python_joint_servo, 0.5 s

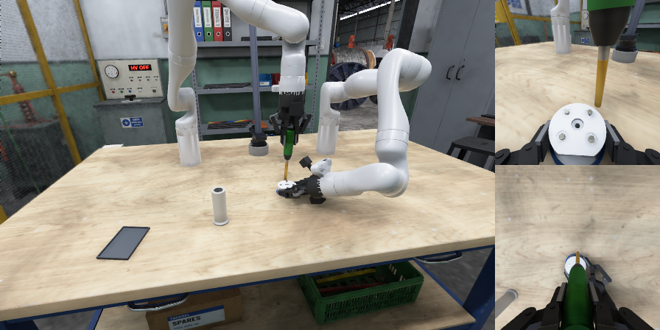R joints 20 37 -47 90 29 66 107, 378 26 191, 0 0 -100, 0 100 0, 29. L joints 4 76 -20 69 -28 83 143, 405 25 18, -74 -53 -42, -58 81 0, 65. Camera 1072 -216 415, -91 13 -40, 16 99 -2
right.servo_j([0.346, 0.648, -0.820, 1.562, 0.504, 1.153, 1.867])
right.gripper.move(0.029)
left.servo_j([0.069, 1.333, -0.351, 1.207, -0.481, 1.448, 2.493])
left.gripper.move(0.065)

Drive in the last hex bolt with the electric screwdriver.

right.servo_j([0.388, 0.560, -0.804, 1.618, 0.558, 1.121, 1.791])
right.gripper.move(0.000)
left.servo_j([0.069, 1.333, -0.350, 1.208, -0.482, 1.444, 2.491])
left.gripper.move(0.060)
